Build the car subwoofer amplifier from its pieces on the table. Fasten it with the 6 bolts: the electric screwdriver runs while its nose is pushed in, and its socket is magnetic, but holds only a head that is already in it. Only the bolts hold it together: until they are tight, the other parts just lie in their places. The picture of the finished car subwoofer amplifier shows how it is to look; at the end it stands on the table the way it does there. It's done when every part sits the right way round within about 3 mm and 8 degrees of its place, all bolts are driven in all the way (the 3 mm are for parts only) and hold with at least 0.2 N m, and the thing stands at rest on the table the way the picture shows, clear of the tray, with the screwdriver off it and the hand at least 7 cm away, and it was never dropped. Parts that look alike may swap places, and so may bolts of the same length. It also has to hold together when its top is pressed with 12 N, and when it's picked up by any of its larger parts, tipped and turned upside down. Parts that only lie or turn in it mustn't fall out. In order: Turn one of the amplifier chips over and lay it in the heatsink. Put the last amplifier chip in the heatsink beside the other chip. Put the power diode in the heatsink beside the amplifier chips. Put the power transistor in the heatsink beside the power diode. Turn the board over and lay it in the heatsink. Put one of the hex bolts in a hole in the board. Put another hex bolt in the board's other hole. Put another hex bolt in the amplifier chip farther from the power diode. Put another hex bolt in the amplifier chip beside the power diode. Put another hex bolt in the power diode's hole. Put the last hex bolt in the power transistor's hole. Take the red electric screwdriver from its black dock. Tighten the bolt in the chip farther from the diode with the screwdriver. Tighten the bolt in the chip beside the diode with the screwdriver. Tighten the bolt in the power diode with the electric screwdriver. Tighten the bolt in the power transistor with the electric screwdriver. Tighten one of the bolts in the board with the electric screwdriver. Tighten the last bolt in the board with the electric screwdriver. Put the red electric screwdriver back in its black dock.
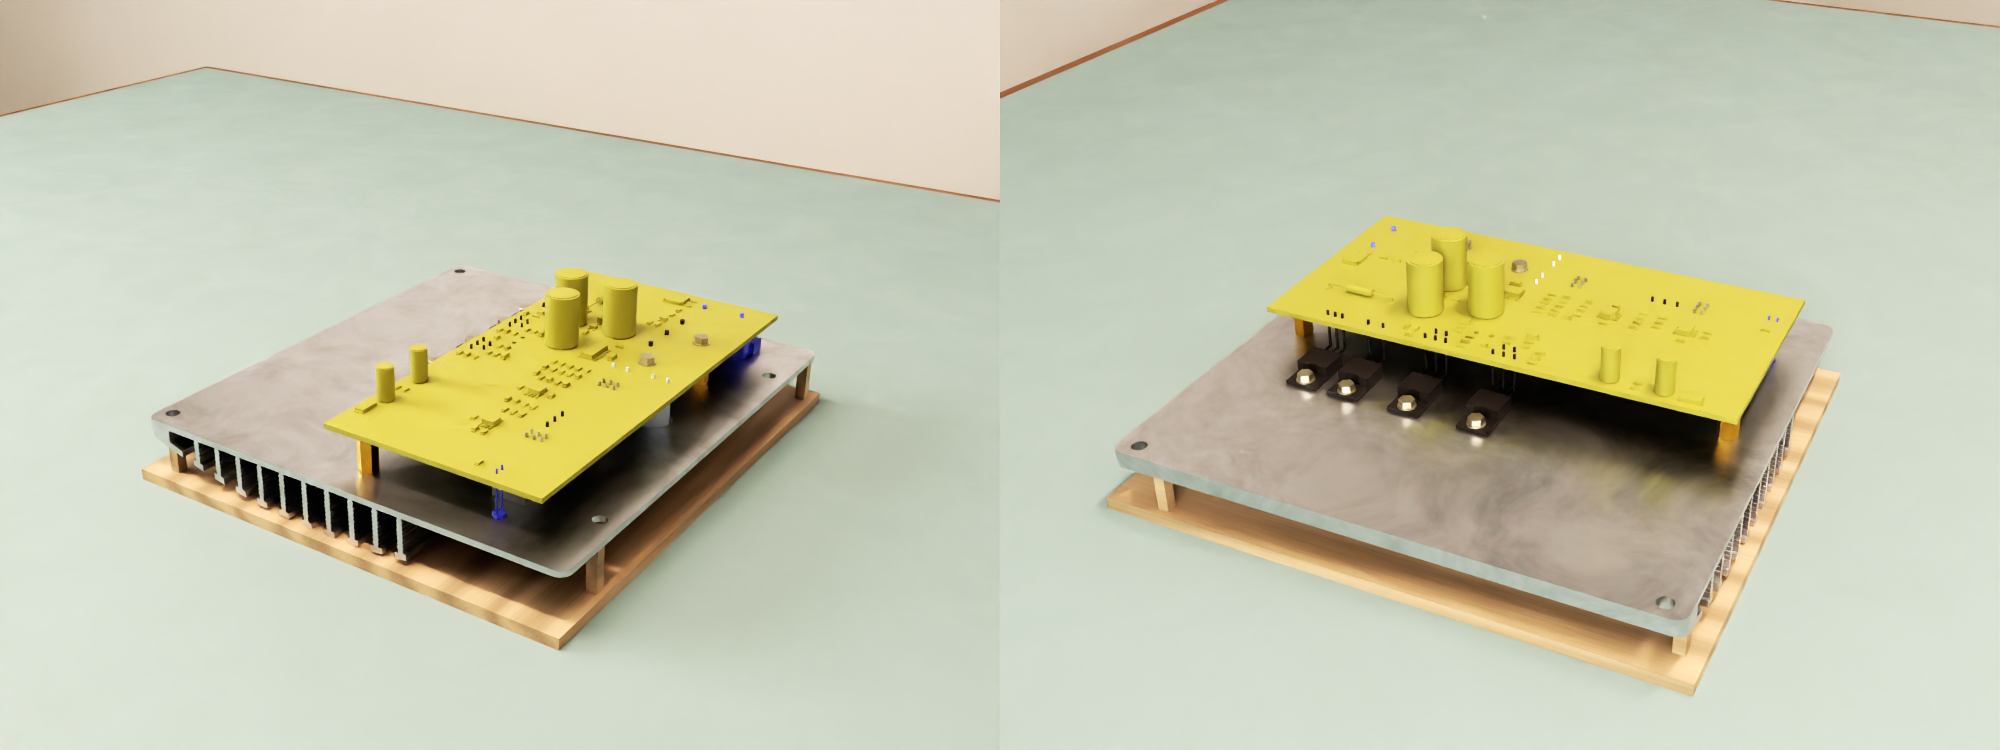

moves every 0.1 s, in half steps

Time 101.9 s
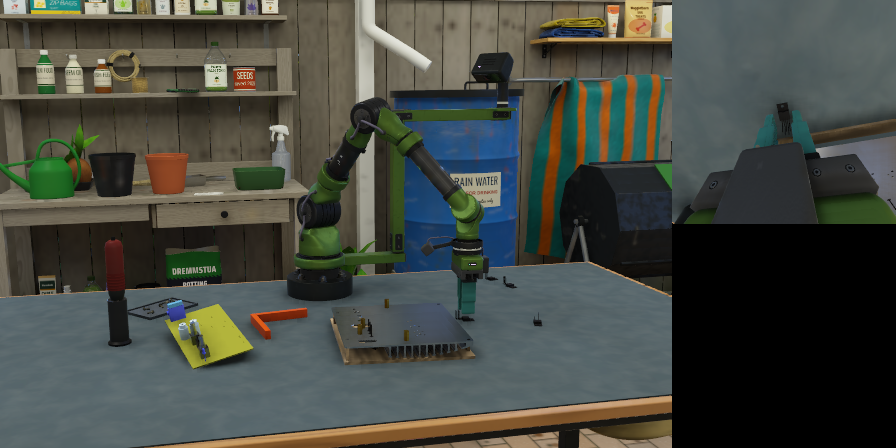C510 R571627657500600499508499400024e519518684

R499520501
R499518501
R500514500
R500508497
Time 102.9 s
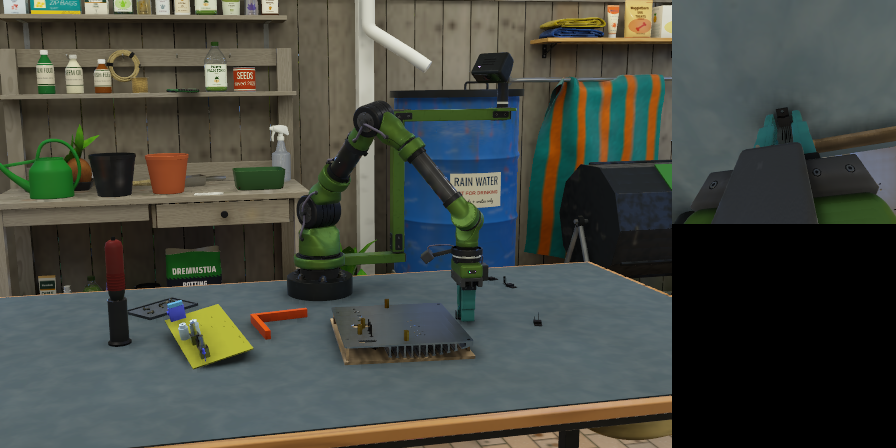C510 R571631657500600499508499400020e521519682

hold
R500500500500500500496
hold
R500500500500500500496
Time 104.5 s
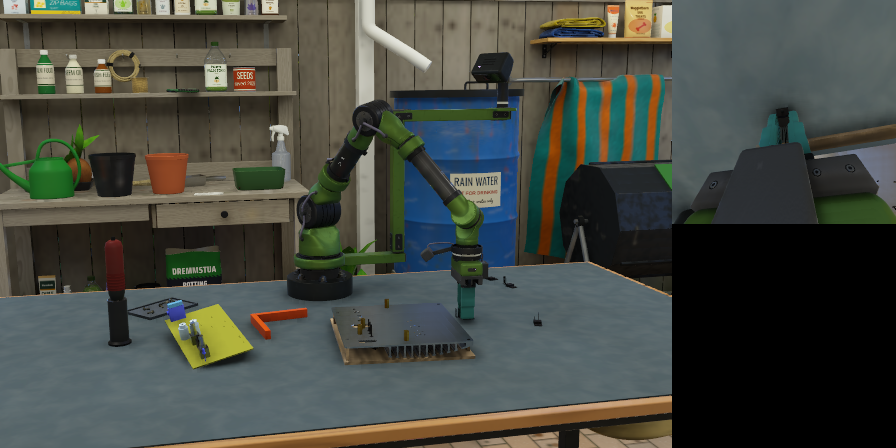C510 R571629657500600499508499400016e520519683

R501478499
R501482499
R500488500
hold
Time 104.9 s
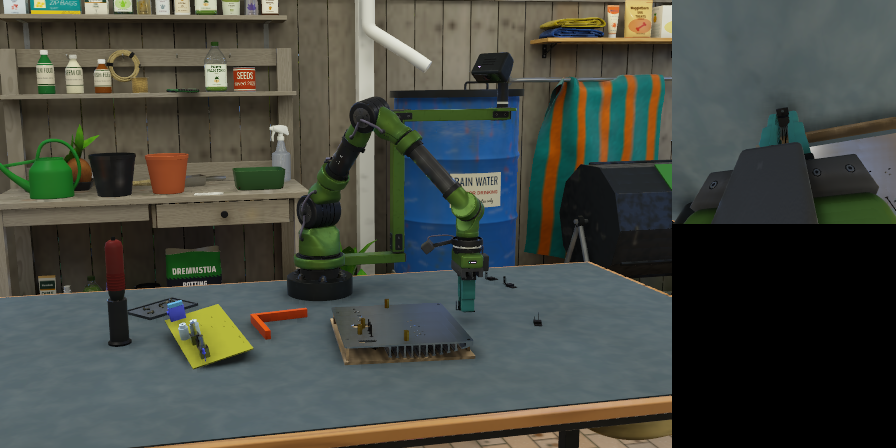C510 R571625657500600499508499400016e519517684

hold
hold
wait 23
R497492500
R494480500
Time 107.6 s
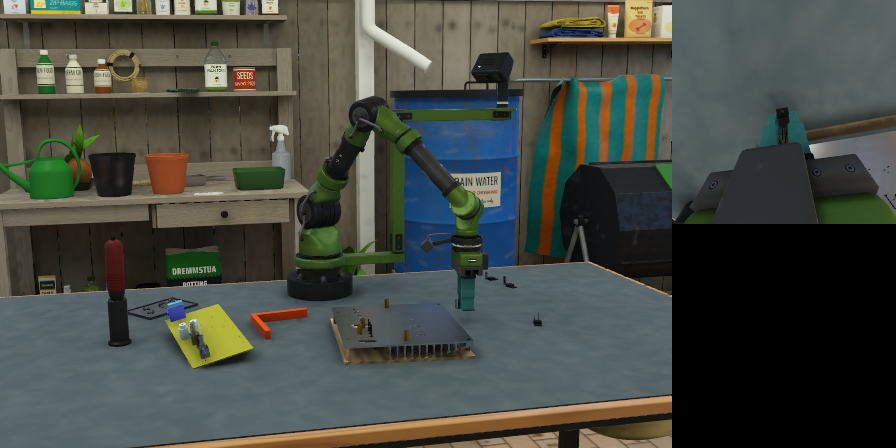C510 R571624657500600499508499400016e518517685

R489466494
R482456485
R467450473501498501500
R453448462
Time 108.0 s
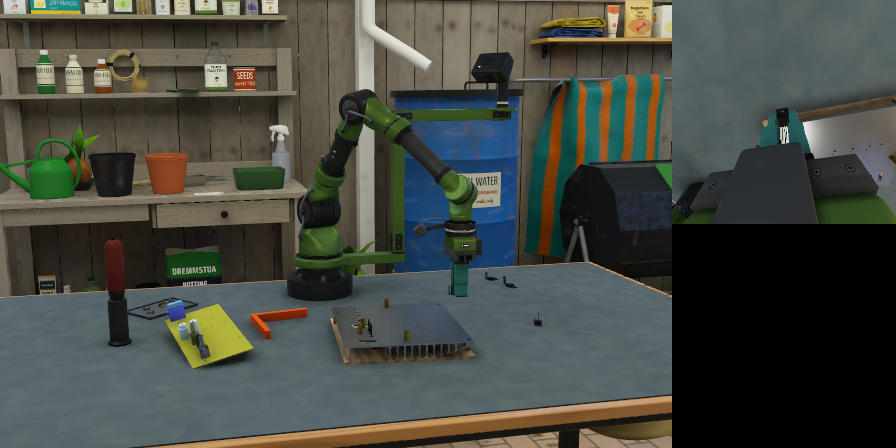C510 R565614653500600500509500400016e513513687

R440456452500498500500
R432472444500498500500
R428488440
R428500437500498500500
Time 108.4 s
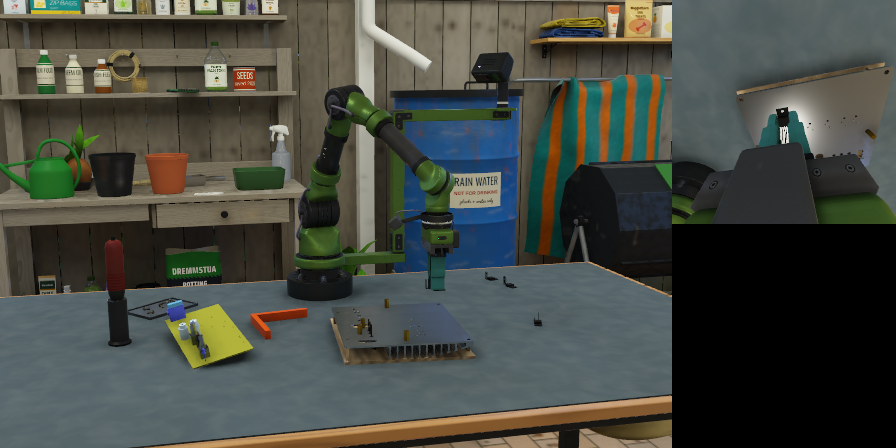C510 R550609641500600500510500401016e505510687

R430512442
R436520451500498500500
R452530463
R467538473499498501500
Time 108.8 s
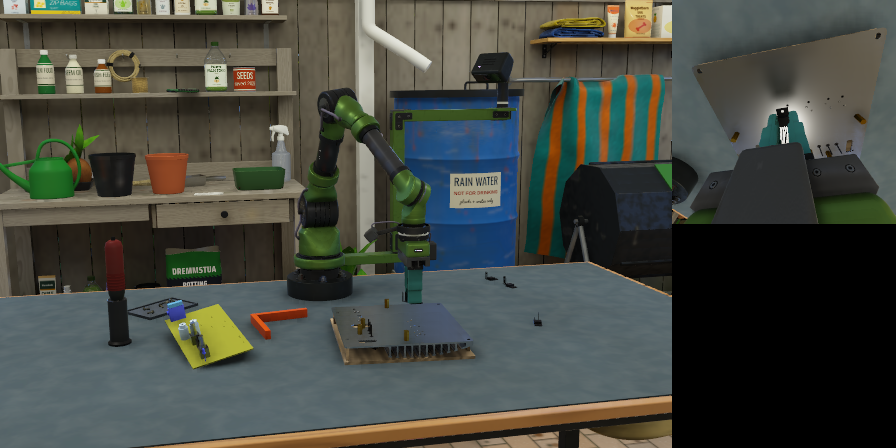C510 R538614631500600500512500401016e500512682

R483538486
R493532493
R499522499
R500514500
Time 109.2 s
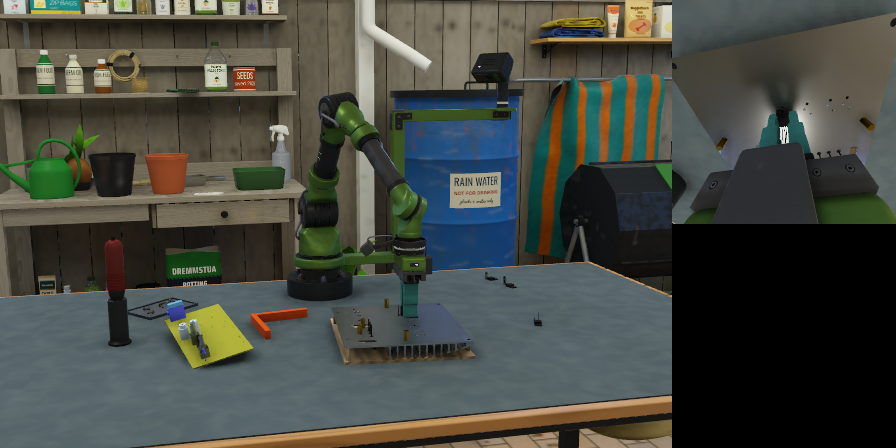C510 R537621629500600500512500401016e501514679

hold
R500502500
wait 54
R501504501
R500506503501498499500
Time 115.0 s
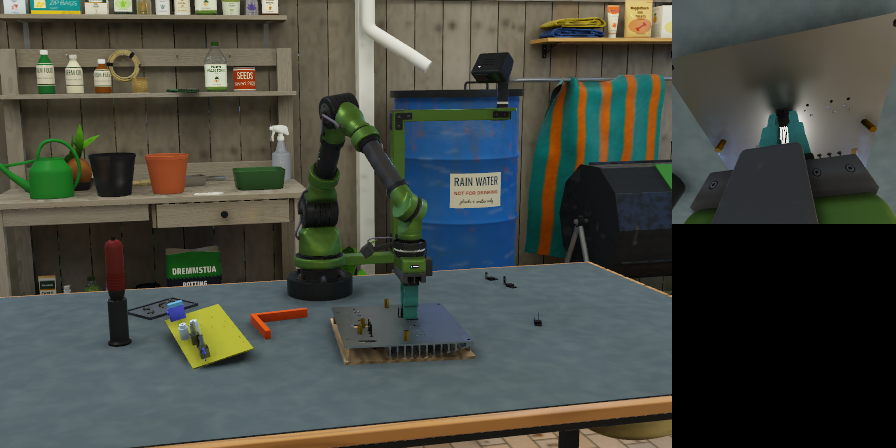C510 R537621629500600500512500401016e501515678

R499508501
R500506500
R501504501
R501504501
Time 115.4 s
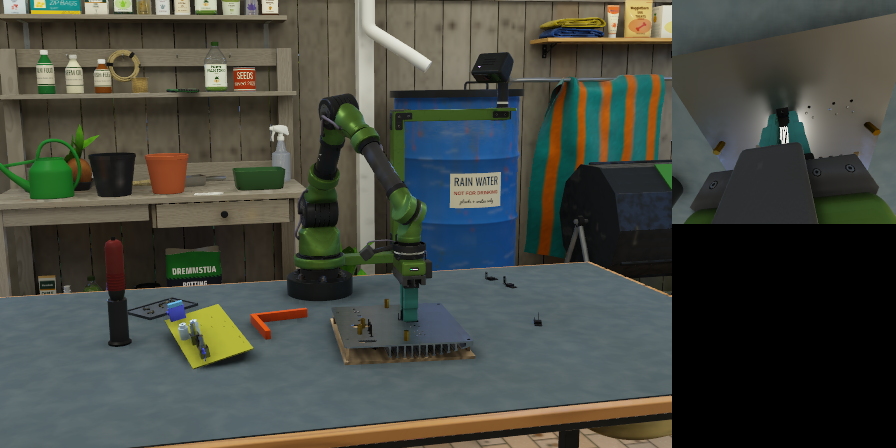C510 R537623630500600500513500401016e501515677

R500504503
hold
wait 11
R500504503501500501514
R500504503501500501508
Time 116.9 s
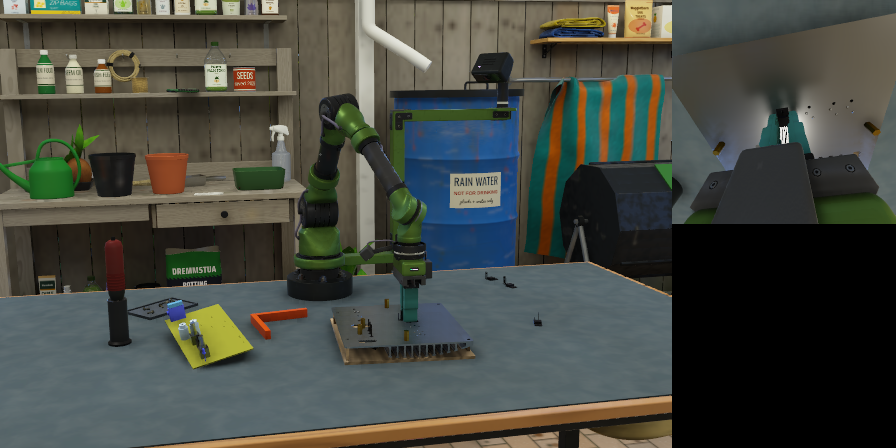C510 R537623630500600500513500401016e501515678

hold
hold
hold
hold
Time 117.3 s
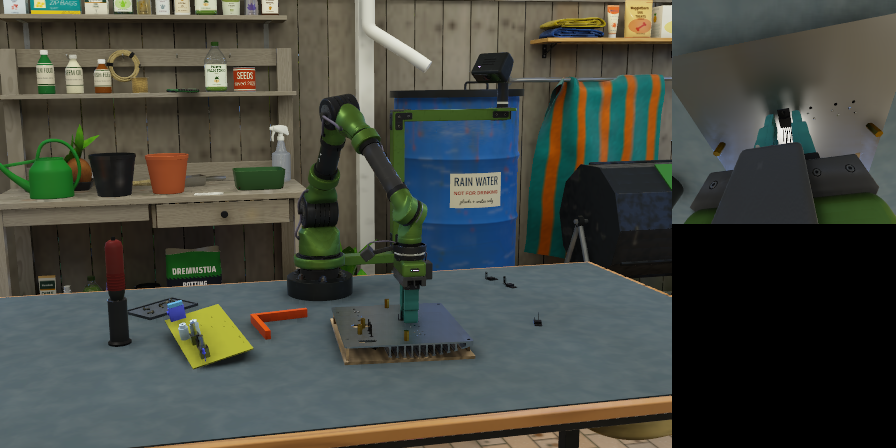C510 R537623630500600500513500401024e501515677

hold
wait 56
R500500500500502500500
R500498500
hold
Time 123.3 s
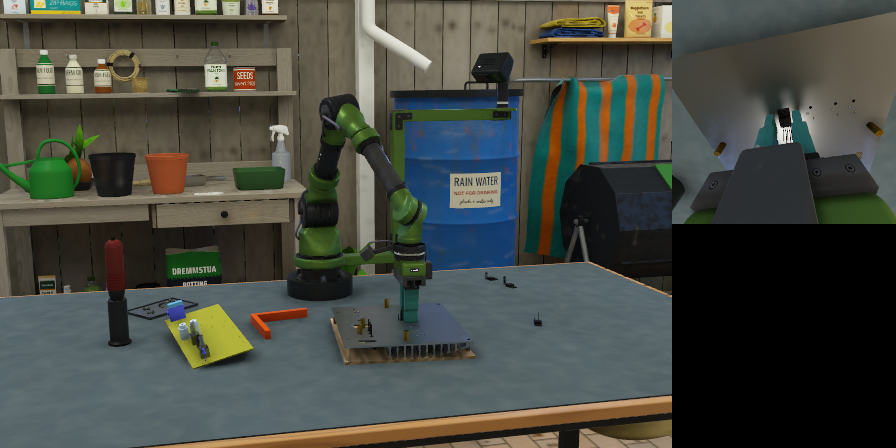C510 R537623630500600500512500401024e501515677

R500498500500502500500
R500498500500502500496
hold
hold
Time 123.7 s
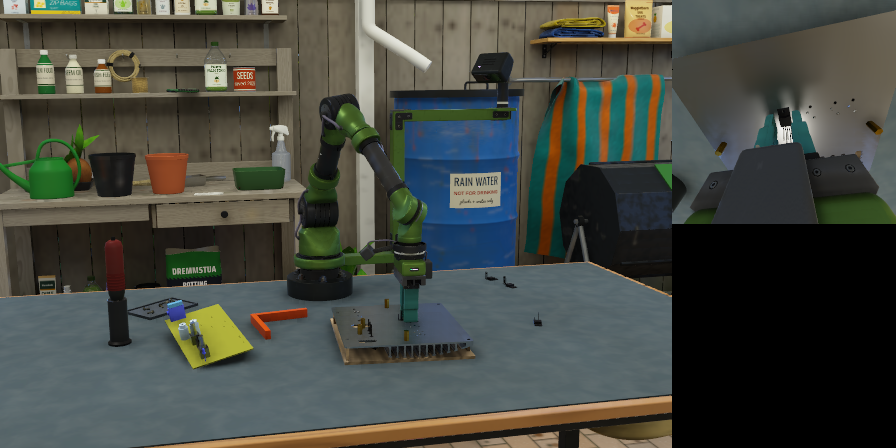C510 R537623630500600500511500401024e501515678

hold
R500500500500500500496
hold
R499500501500500500496
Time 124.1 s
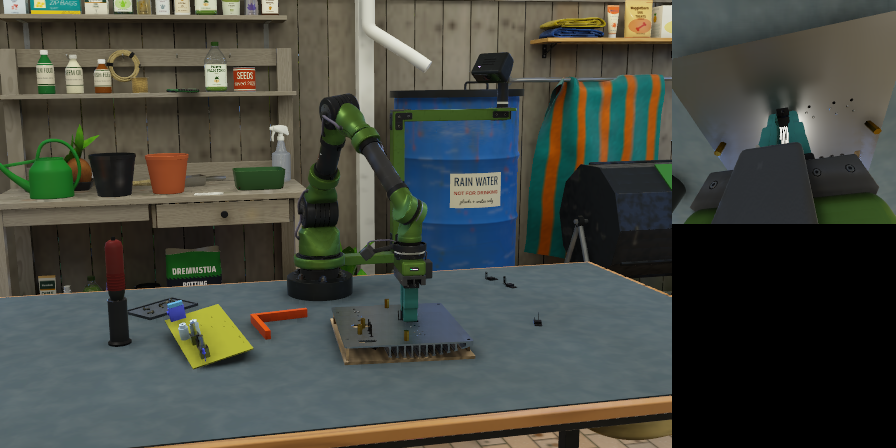C510 R537623630500600500511500401016e501515678

hold
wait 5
R500502503500500500515
R500502503500500500508
hold
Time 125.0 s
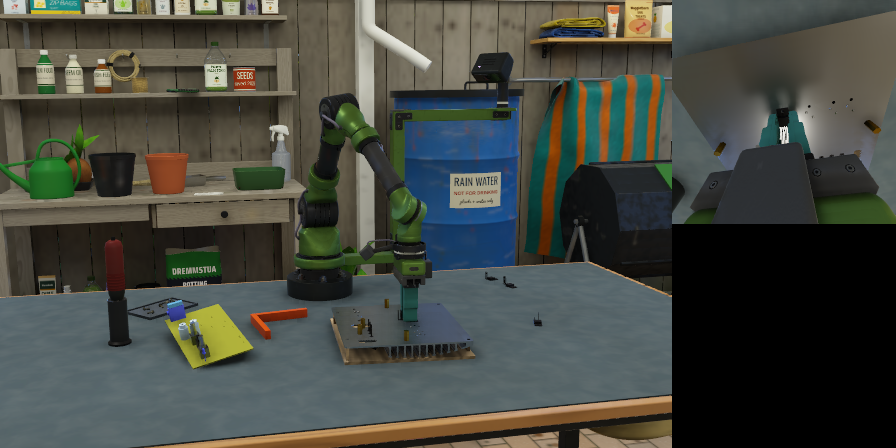C510 R537622630500600499511499401016e501515678

R499500501503500500500
hold
R500500500
hold
hold
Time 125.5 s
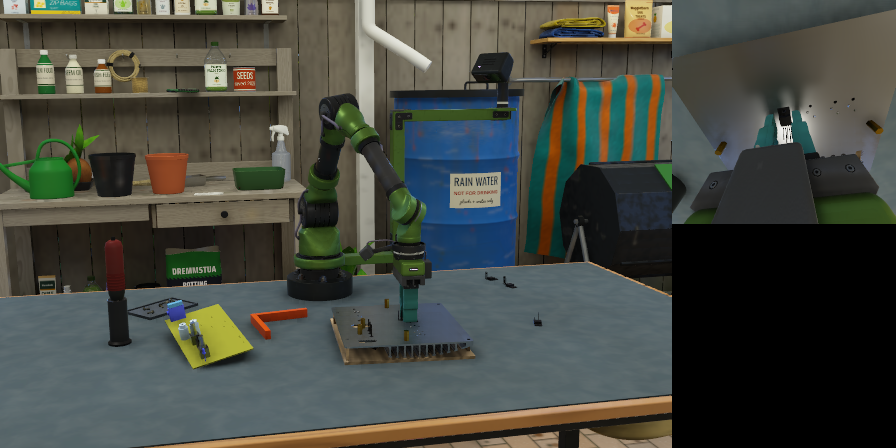C510 R537623630500600500511500401024e501515678

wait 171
R500496500
R500490500
R501480499
R503470500500498500500
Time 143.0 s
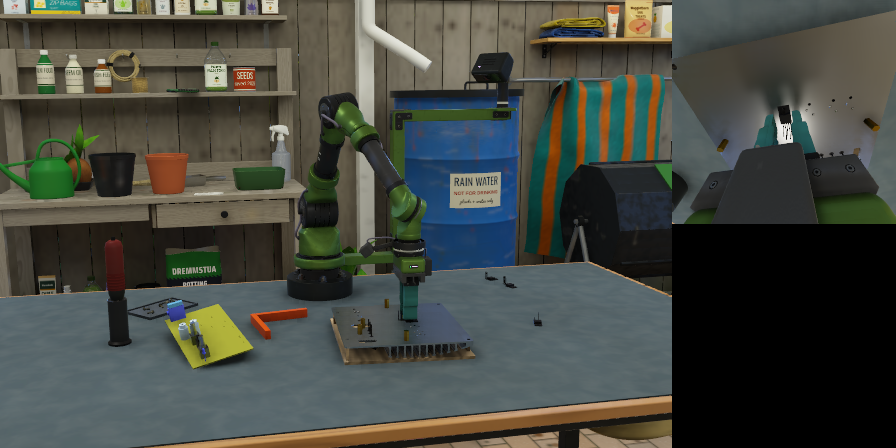C510 R537620630500600500511500401024e501514679

R504464504500494500500
R506460508500490500500
R511464514500482500500
R519472524500476500504
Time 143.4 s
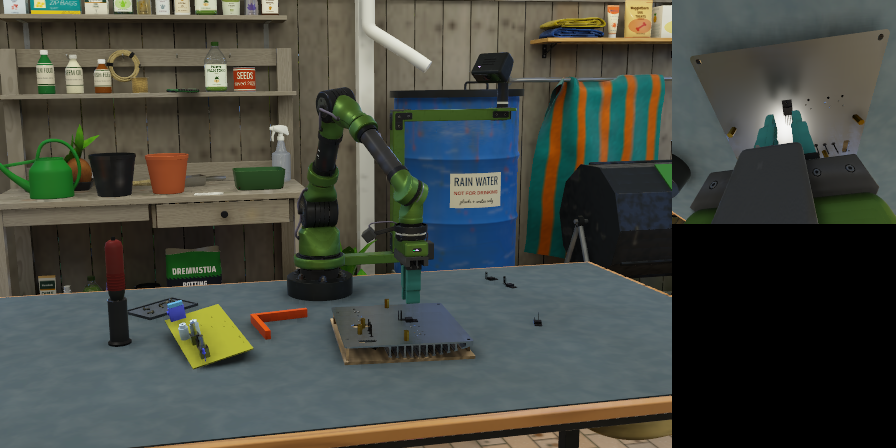C510 R538612632500600500519500402024e499511683

R527482535500470500500
R536488544500466500500
R543492554500464500500
R546492559500464500500
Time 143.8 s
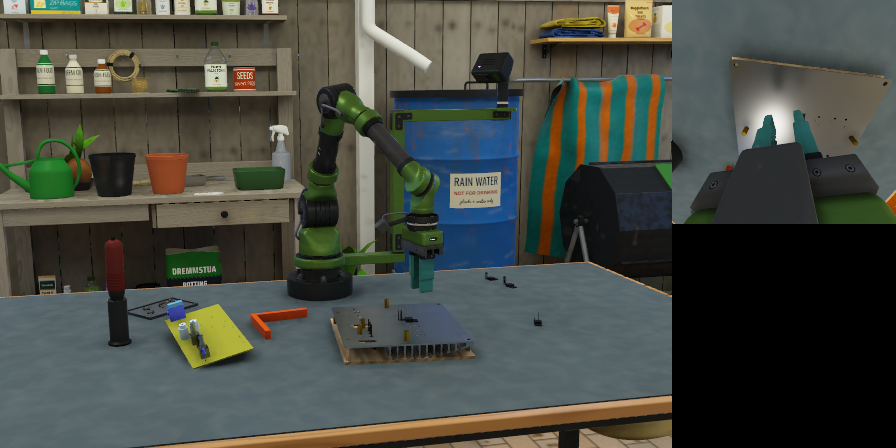C510 R545609641500600500543500410028e500509688

R551494565500464500500
R553494569500466500500
R553494572500466500500
R551494573501464501500
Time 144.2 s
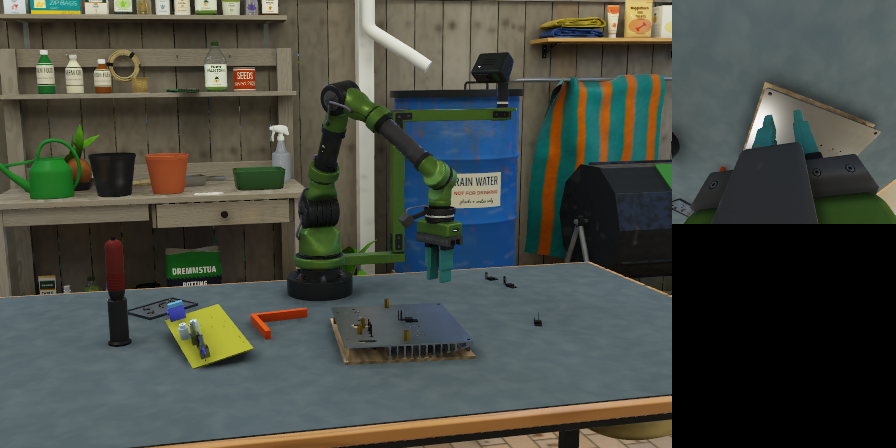C510 R557608656500600500565500424028e503507692

R551494576500464500500
R550494578500464500500
R550496575500464500500
R553500572501464499500
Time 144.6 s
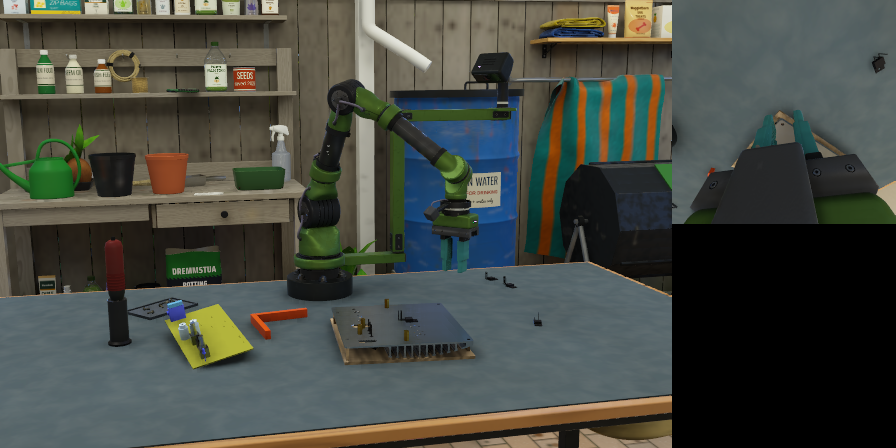C510 R568606672499600499584500445028e507507695

R556502572501464499500
R558502572500464500500
R558500572500464500500
R558500572500466500500
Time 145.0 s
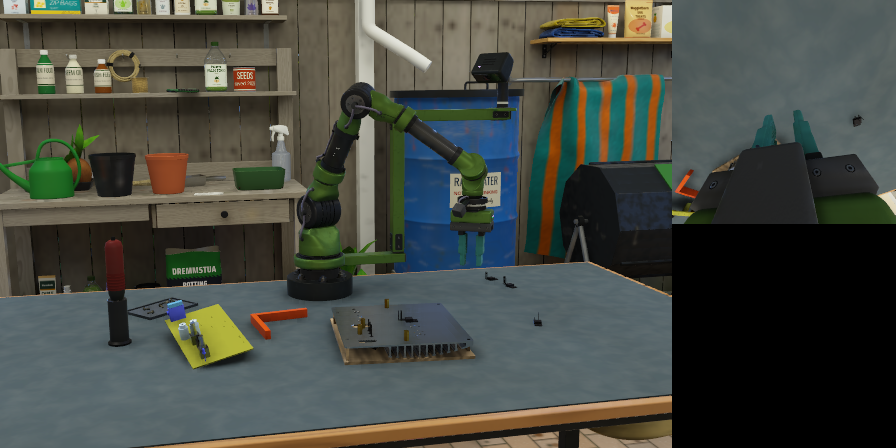C510 R580607688500600499595500470028e514510695

R556502572501466499500
R553506569501464499500
R551510570500464500500
R551512573500464500500
